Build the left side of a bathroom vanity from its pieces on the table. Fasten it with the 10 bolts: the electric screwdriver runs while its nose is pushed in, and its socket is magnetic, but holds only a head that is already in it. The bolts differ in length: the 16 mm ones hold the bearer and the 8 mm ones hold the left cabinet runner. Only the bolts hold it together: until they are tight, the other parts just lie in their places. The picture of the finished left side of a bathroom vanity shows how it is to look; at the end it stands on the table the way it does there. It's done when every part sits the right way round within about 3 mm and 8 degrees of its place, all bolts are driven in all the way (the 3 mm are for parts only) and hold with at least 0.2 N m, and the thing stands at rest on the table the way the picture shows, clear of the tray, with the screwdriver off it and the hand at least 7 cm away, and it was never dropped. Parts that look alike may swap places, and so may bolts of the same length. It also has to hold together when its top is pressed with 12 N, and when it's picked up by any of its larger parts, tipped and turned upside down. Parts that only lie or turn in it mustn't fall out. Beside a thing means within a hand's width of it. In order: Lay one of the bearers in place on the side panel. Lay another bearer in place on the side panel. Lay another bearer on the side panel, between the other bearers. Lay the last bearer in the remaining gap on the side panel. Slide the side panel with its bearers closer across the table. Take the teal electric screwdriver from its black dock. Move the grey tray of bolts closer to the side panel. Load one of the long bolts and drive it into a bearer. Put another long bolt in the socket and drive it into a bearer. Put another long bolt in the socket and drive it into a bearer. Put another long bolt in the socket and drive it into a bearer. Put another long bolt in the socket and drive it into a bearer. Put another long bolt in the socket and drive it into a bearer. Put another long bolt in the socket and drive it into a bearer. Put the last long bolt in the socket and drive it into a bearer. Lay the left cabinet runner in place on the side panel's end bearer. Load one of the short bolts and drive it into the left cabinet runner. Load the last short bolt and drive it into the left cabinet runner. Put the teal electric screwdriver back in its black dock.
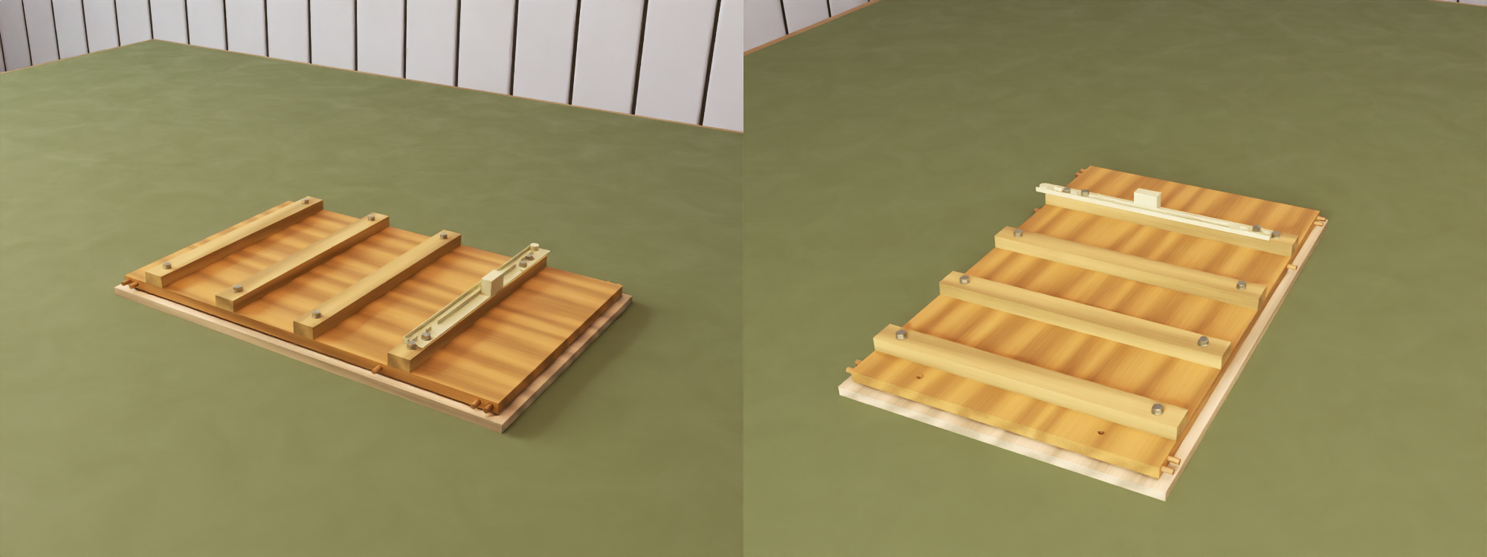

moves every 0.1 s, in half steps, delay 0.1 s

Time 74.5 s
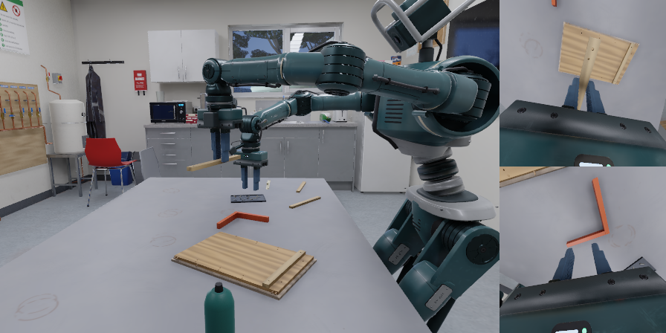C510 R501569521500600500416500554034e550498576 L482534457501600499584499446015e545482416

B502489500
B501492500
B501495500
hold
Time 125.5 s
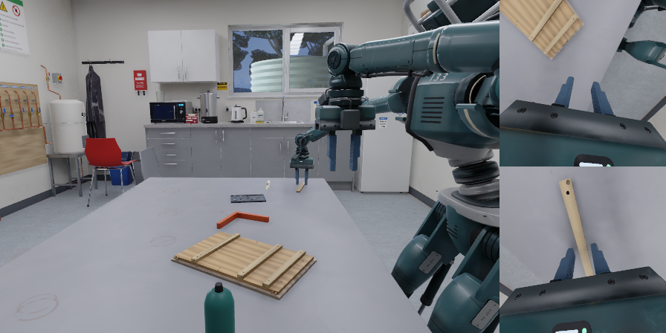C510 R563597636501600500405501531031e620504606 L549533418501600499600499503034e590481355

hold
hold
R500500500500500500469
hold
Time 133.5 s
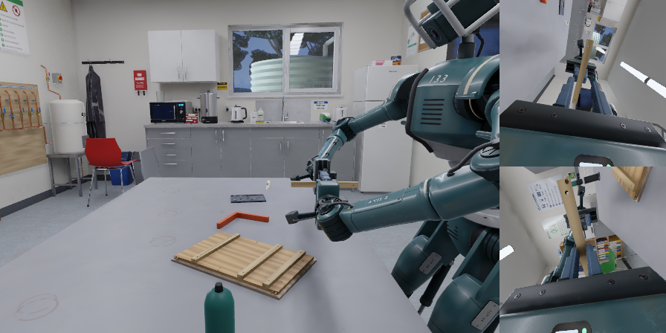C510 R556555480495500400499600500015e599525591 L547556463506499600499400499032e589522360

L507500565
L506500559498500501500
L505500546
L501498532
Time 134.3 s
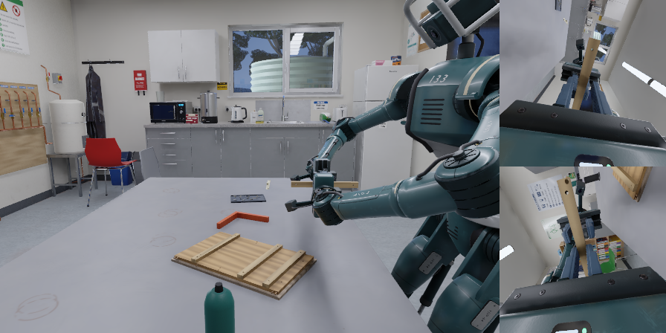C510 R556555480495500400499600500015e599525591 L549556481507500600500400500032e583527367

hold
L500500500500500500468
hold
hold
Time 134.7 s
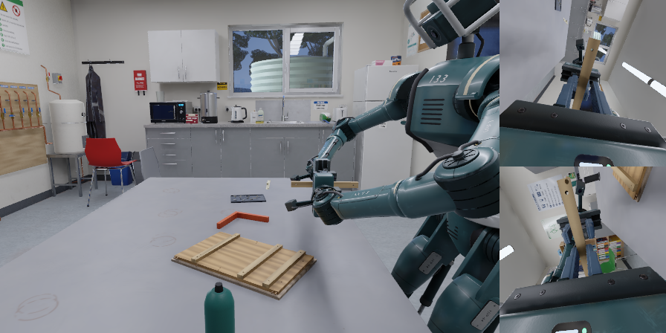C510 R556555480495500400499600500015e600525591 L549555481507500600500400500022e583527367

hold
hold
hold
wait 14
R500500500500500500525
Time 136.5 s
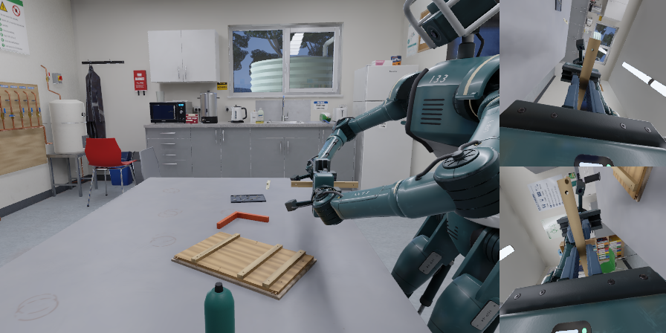C510 R556555480495500400499600500015e600525591 L549556481506500600500400500015e583526367

hold
hold
hold
hold
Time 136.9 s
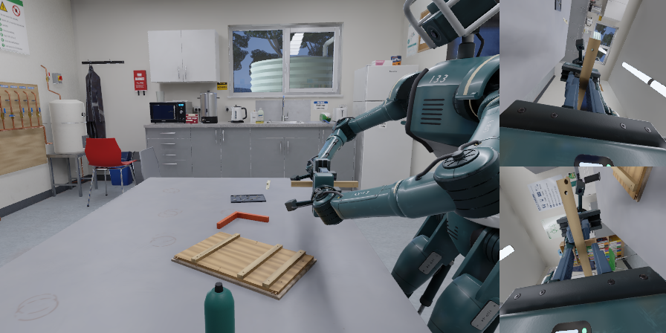C510 R556555480495500400499600500040e600525591 L549555481507500600500400500015e583527367

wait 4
R501500502
R502500510
R503502527 L500500500501500502500
R505502546 L497502499498500505500
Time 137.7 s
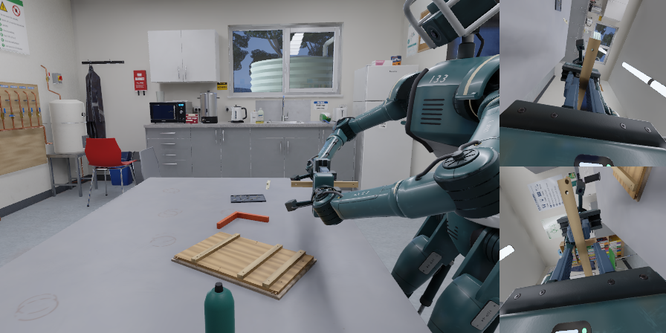C510 R557555481495500400499600500040e601524592 L549556481507500600500400500015e584527367

R506500563 L491506495489502516500
R505496572505500502500 L484512489482502528500
R501492572517500510500 L479516483475504537500
R499488566532498519500 L476520480471506543500
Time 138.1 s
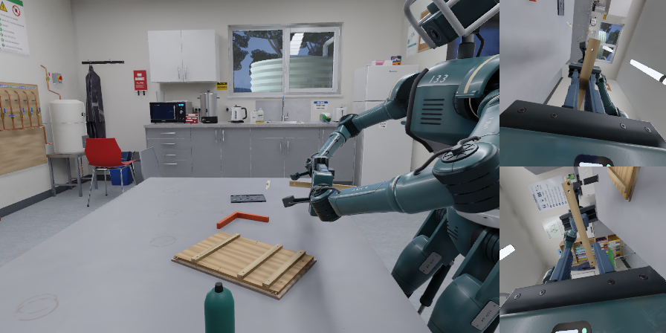C510 R558555495494503400498600503040e609518599 L546558479507510599515402509015e582522366

R499482557548494525500e522418530 L473520479468510547500e477446502
R501476552559490529500 L471520478468512547500
R498474551561486530500 L472520477467516545500
R497476554560482528500 L474520476467518543500
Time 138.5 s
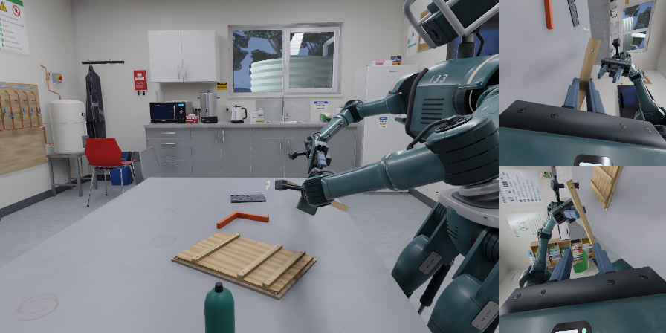C510 R558550507495538408477590538040e614500604 L540562474507535593549417528015e577511367

R498474555561478525500 L472518477468520542500
R499472557561476525500 L473516475468524540500
R500470559562474523500 L475516472467526539500
R499466562563470518500 L475516474469528538500
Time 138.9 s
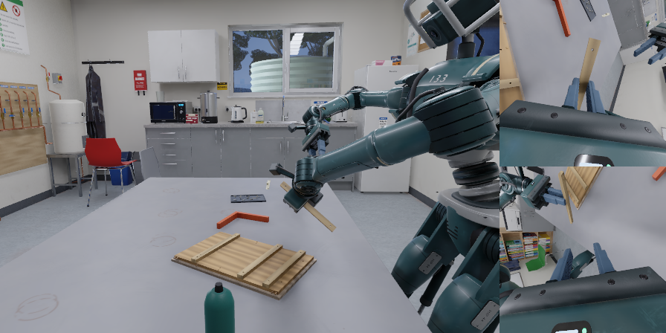C510 R557544520497574433453558567040e615490605 L535566469506559580576445534015e572501370

R498466564563466514500e476450484 L475516474468532536500
R499466566561466510500 L475516472467534534500e479454531
R500466565560466507500 L472514471466534532500
R502466558554466504500 L473514473467536530500
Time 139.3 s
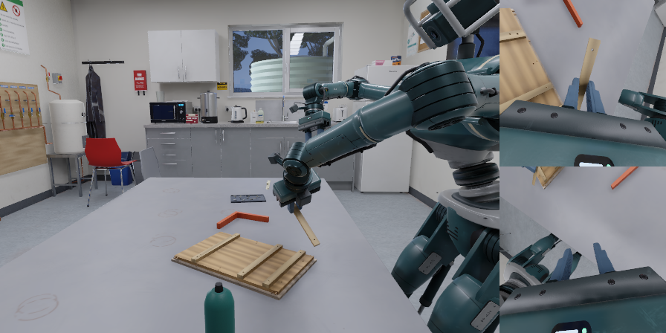C510 R557537534499596473433519571040e610479602 L529569463505578562594476522015e568491376

R499474542541474499500 L473516473467538525500
R498482525528482499500 L473514473467540523500
R499492512 L473512473466542522500
L476512471467542519500
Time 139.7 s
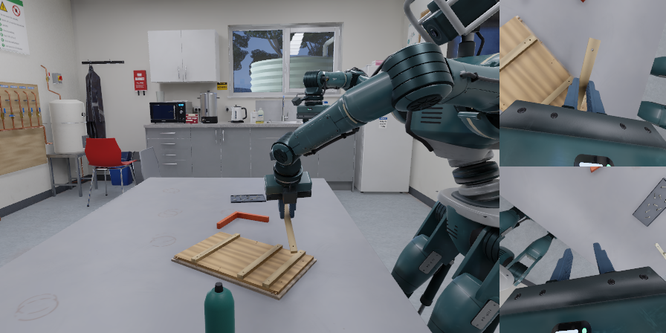C510 R557532542500600499421500562040e607474599 L523572457504592540600497496015e564487384

L475510474468542516500
L475510474466544513500
L475510474467544510500
L477510477468540507500
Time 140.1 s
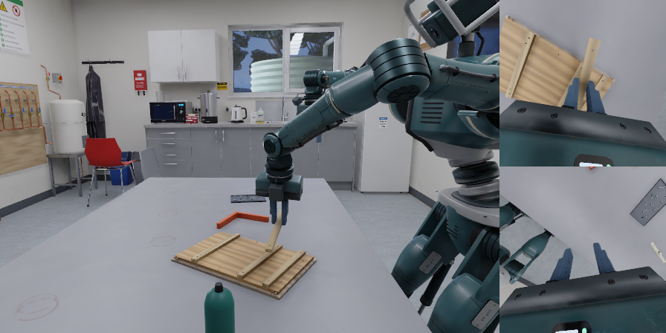C510 R557532542500600500421500561040e607474599 L518575451502599514593503463015e561485394

L481508482476530506500e491510528
L488506488486518502500
L495502493494508501500
hold
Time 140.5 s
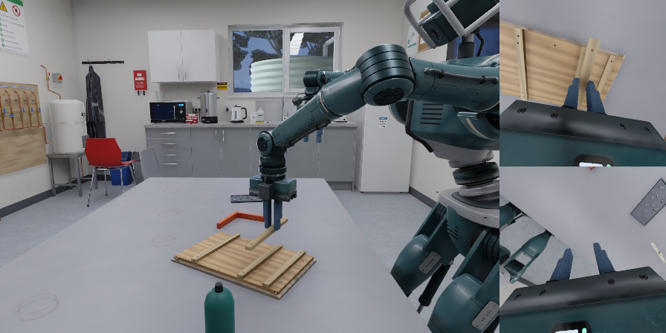C510 R557532542500600500421500561040e607475599 L514576447501600499584499446015e559486398

L500500500
hold
hold
B502499500
B512497500
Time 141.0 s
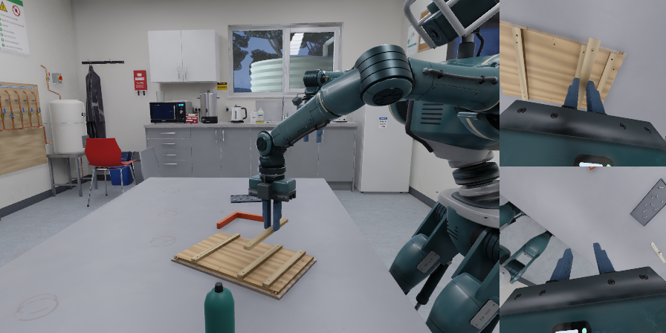C510 R557532542500600500421500561040e607475599 L514576447500600499584499446015e559486398

B526493500
B537489500
B540488500
B533490500
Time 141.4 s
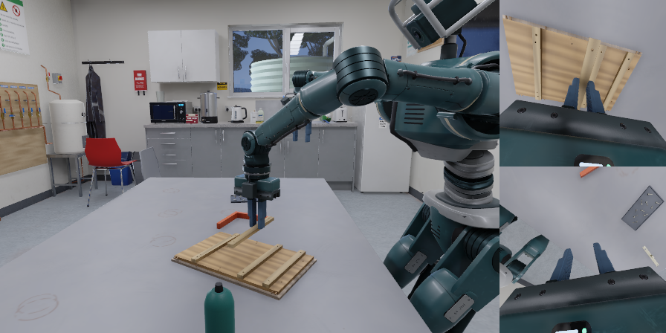C510 R542532547500600499421500562040e593475604 L500577452501600499584499446015e546486403

R504498498502500499500 B518495500
hold
hold
hold
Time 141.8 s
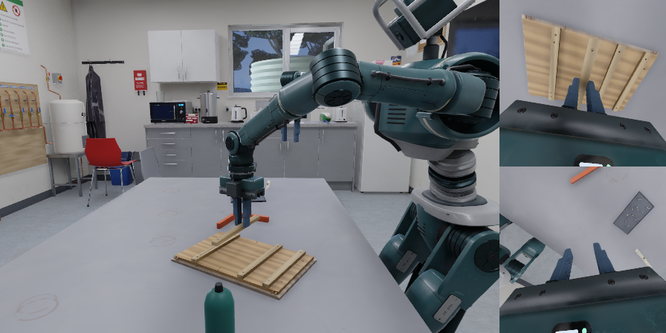C510 R539532549500600500421500562040e588475605 L496576453500600499584499446015e541486404

hold
R498502501
hold
hold
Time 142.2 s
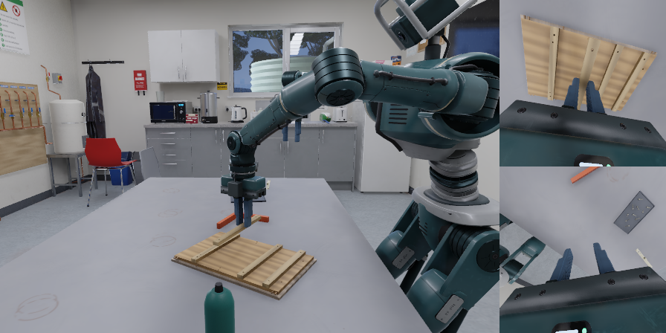C510 R539532549500600500421500562040e588475605 L496576453500600499584499446015e541486404

hold
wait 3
L501510502
L501520502
L501536502
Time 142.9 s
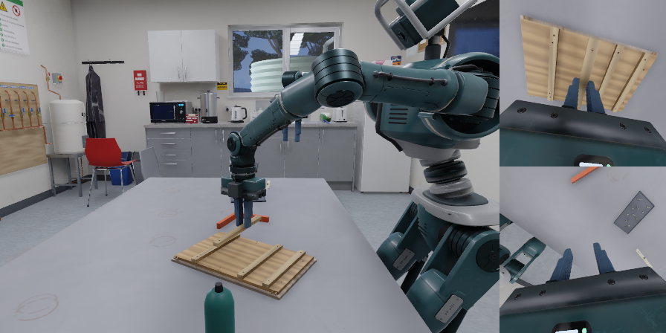C510 R539532549500600500421500562040e588475605 L496579454501600499584499446015e541488405

L499548503
L501546502
L503532501
L502516499
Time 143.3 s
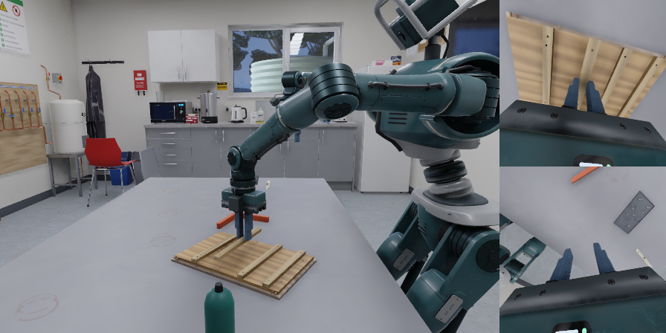C510 R538532549500600500421500562040e588475605 L496587454501600499584499446015e540493407

hold
L500500500500502500500
hold
hold
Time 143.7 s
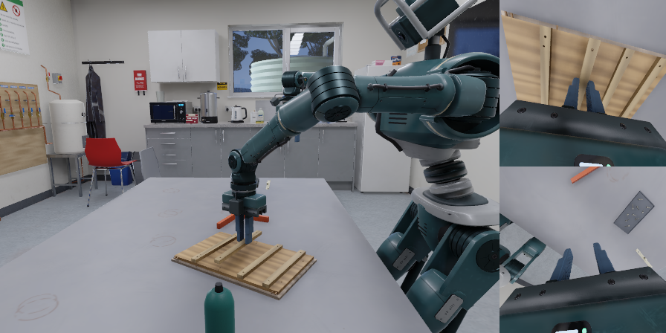C510 R539532549500600500421500562040e588475605 L497588454500600499583499445015e540494407

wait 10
L498506501
L498514501500498500500
L499520503
L498520501
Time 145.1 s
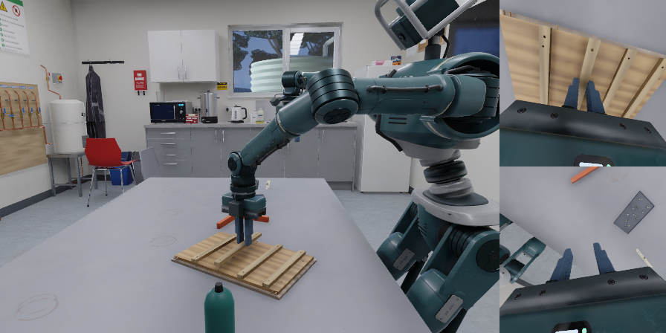C510 R538532549500600500421500562040e588475605 L496591454501600499584499446015e540495408

L500516500
L500510500
L501506502
hold
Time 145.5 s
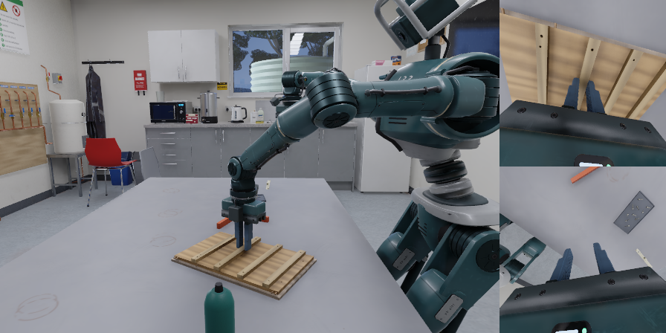C510 R539532549500600500421500562040e588475605 L496593454500600498584499446015e540497409

L502504504
L502504504
L502504504
L501506502
L500506500
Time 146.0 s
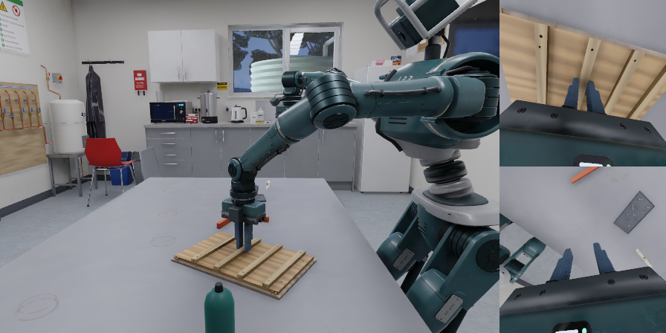C510 R539532549500600500421500562040e588475605 L496593454500600498584499446015e540497409

L502506499
L504506500e502512490
L505506502
L503504503
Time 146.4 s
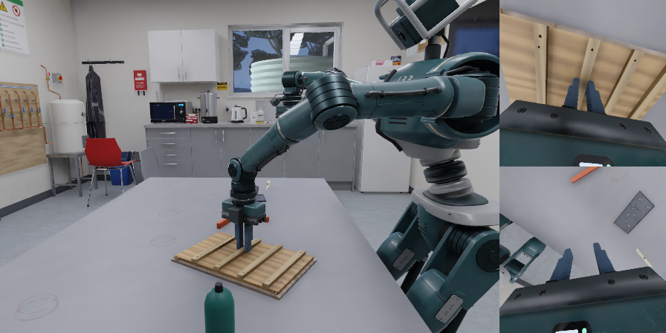C510 R538532549500600500421500562040e588475605 L496594454500600499584499445015e540498408

L502504504
L499506503
L500506500
hold
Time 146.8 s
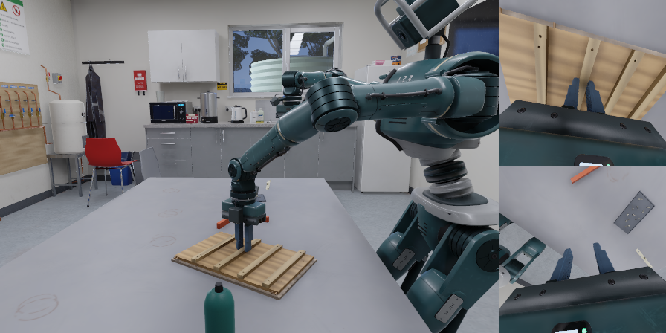C510 R539532549500600500421500562040e588475605 L496594454500600498584499445015e540499408

L502508499
hold
L500508500
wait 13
L500504500
L500500500
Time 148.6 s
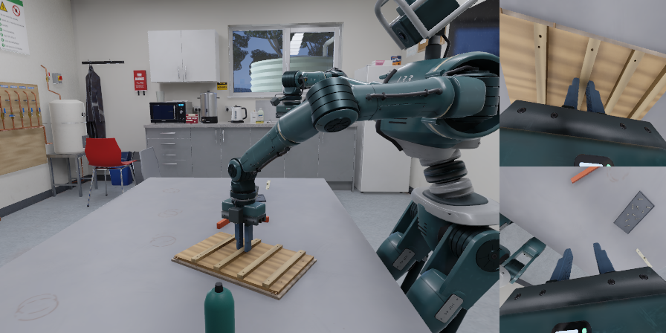C510 R539532549500600500421500562040e588475605 L496594454500600499584499445015e540499408

L499498498
hold
L501500497
L504502498
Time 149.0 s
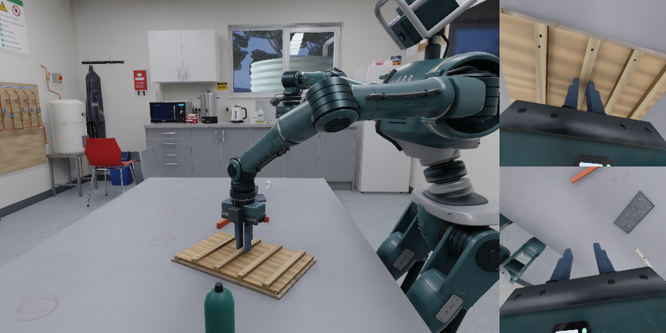C510 R539532549500600500421500562040e588475605 L496594454500600499584499445015e540499407

L503502501
L502502504
L500502504
L496502502
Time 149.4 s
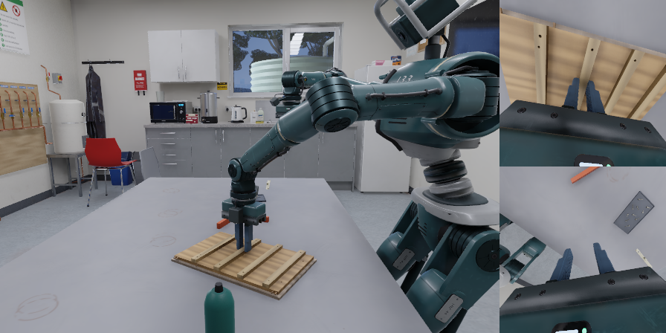C510 R538532549500600500421500562040e588475605 L496594454500600498584499445015e540499408

L497502499
L498504496
L501504497
L502504499
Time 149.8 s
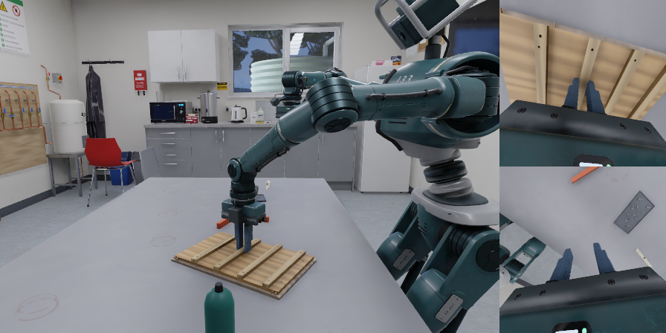C510 R539532549500600500421500562040e588475605 L496594454500600499584499445015e540499408

hold
L500506500
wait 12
L500504500
L500502500
L500500500
L503500501
hold
L500500504
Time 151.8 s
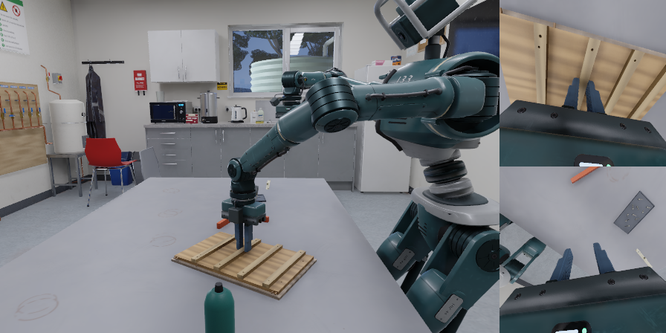C510 R538532549500600500421500562040e588475605 L496594454500600499584499445015e540499407

L497500503
L496500502
L497502499
L499502498
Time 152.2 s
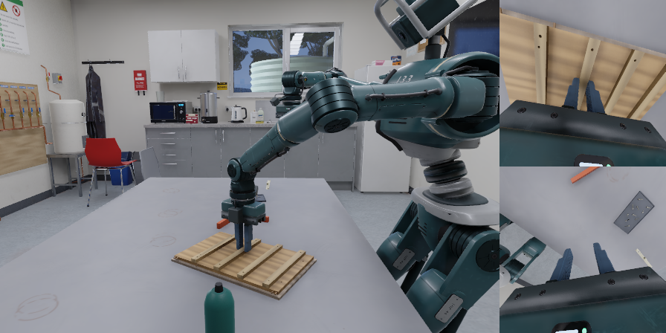C510 R539532549500600500421500562040e588475605 L496594454501600498584498445015e540499408

L502504499
L503504501
hold
L501504502
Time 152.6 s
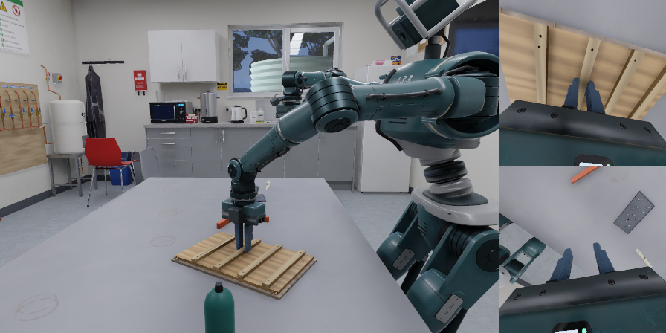C510 R539532549500600500421500562040e588475605 L496594454500600499584499445015e540499407

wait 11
L501502502
L501502502500500500519
hold
hold
hold
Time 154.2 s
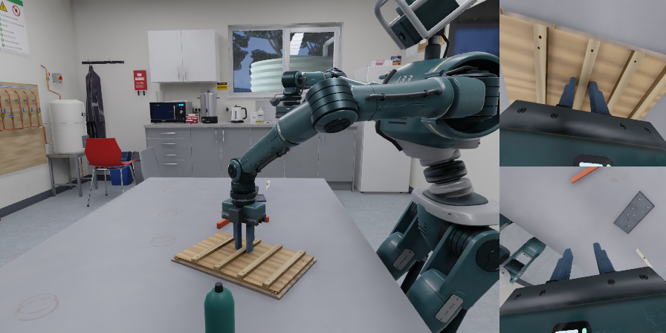C510 R539532549500600500421500562040e588475605 L496594454500600499584499445034e540499408

hold
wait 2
L499496498
L500486500
L502470504
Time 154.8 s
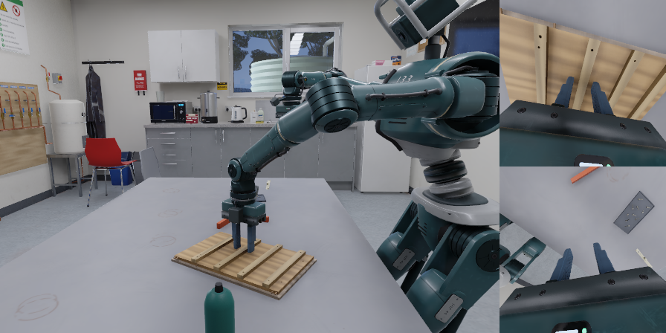C510 R538532549500600500421500562040e588475605 L496593454500600499584499445034e540498407

L505450507
L508432509
L509424516
L511422521
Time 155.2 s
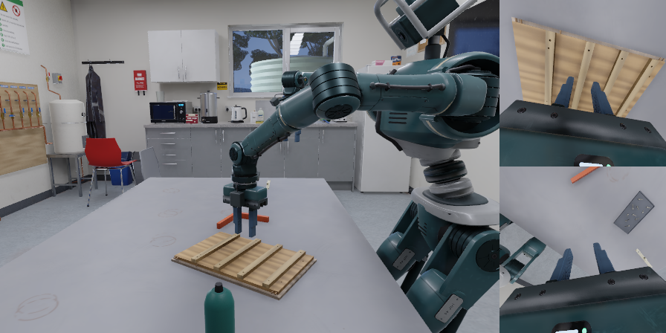C510 R539532549500600500421500562040e588475605 L498579456500600499584499445034e541490405

L513434519
L508452514
L505474507
L501490502
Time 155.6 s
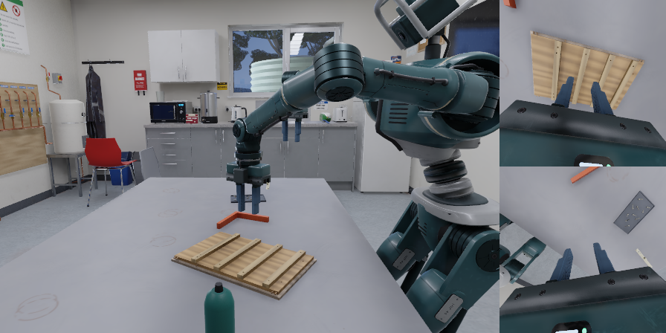C510 R539532549500600500421500562040e588475605 L500568460500600499584499445034e541484404

L500498500
hold
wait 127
R499500498500500500460 L500500500500498500466
R497504488500494500500 L497500493500492500500
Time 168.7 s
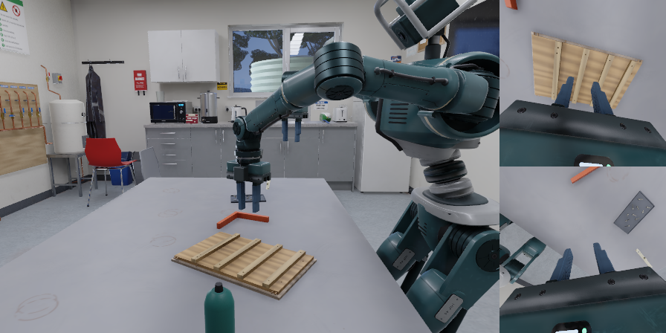C510 R539532549500600500421500562040e588475605 L500568460500600499584499446034e541484404

R493512475500484500500 L493502484500484500500
R486524454500470500500 L489504470500470500500
R482536434500460500500 L488506457500458500500
R479540422500454500500 L483508451500450500500
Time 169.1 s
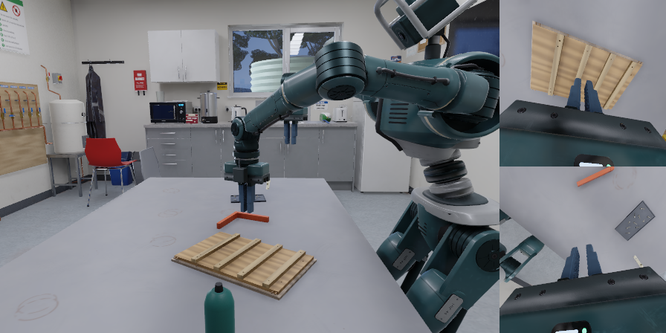C510 R536536541500600500412500548006e580474599 L498569455500600499592499461000e542484401

R478540420498450501500 L478508451500446500500
R477542418498448501500e435504441 L476508451500444500500
R479544417500448500500 L476510451500444500500e505500487
R479544417500450500500 L478510451500446500500
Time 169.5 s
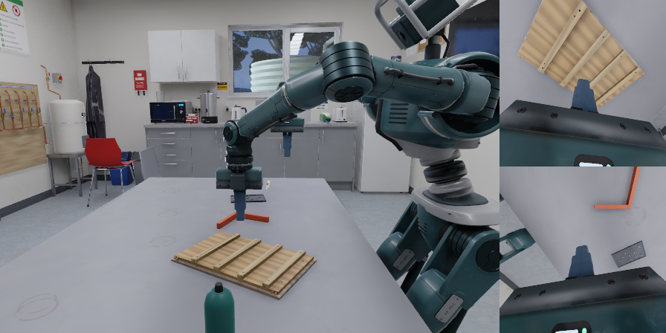C510 R532545524501600501401500512000e565475586 L493570444501600499600499501000e544485397

R479546417498450501500 L480506450500446500500
R478546420498448501500 L483506451500446500500
R477544418498448501500 L480504450500446500500
R475542417498450501500 L478504451500444500500e506518480
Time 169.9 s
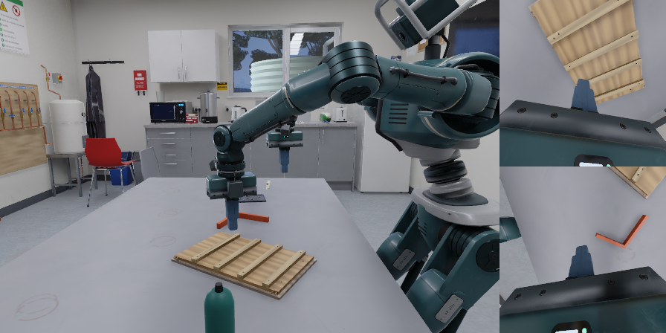C510 R527555506501600501404501473000e553481571 L489572433501600500591499541000e545486393

R472540416498450501500 L481506452500446500500
R475540417498450501500 L482506453500448500500
R479540417500450500500 L481504458498450501500
R483538422500450500500 L486504467498462501500
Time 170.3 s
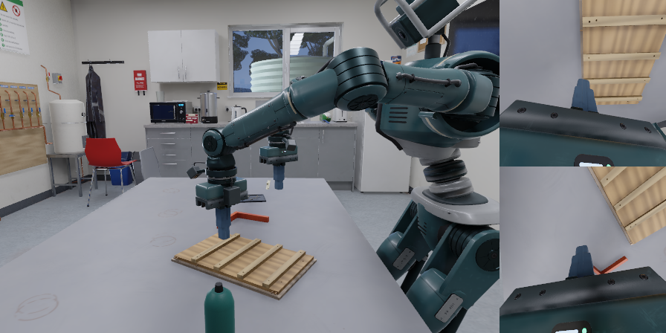C510 R522564487501600500421501439000e546489552 L484573422502600500567499574000e546489391

R486538428498454501500 L490504478500476500500
R488530444499464503500 L493502488500488500500
R490520463499476503500
R495512483498488501500
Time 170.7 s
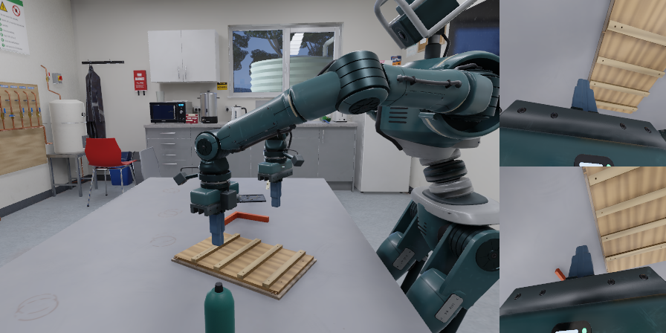C510 R519571473500600500443501418000e545495539 L482574418502600500554499584000e546490390

hold
R500500500
hold
hold
hold
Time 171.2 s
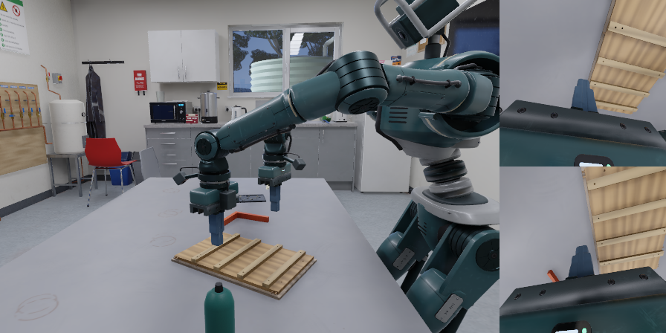C510 R518572472500600500446500416000e545496539 L482574418501600500554499584000e546490390

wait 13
R500502500 L500502500
R500514500 L502514499
R499534498 L502534499
R498560496 L503558501
R496578495503500501500 L502576504
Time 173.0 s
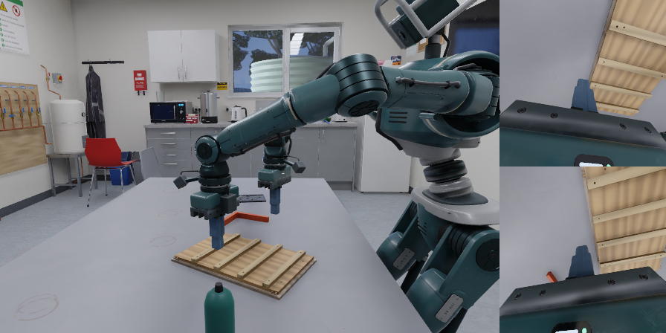C510 R518577472500600500446500416000e545500538 L482579418502600500554499584000e545494392

R496580495 L502578505
R497570497 L502568505501500502500
R498554496 L502550505
R498536495 L503532507
